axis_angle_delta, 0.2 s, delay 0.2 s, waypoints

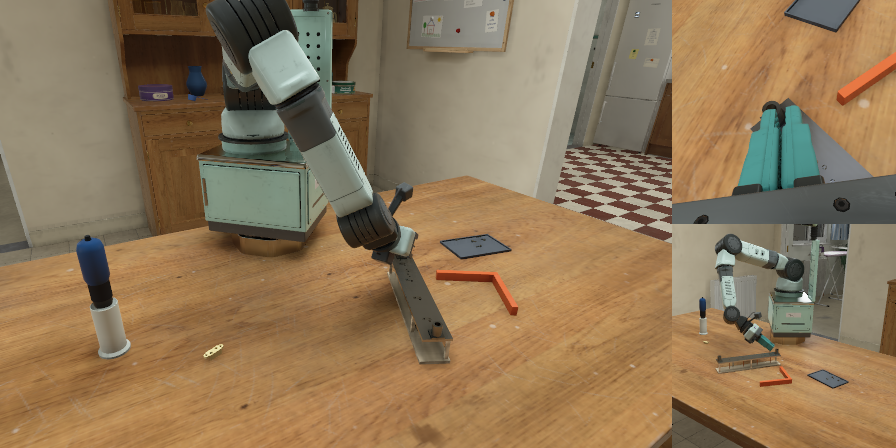R 128 344 83, -78 23 -58, 29 96 0, 6. Camera 911 387 472, -89 -21 -40, -24 97 2

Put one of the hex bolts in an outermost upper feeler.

position: 0.0 0.0 -0.3; rotation: -0.56 0.08 0.82 0.7; gripper: 0.0
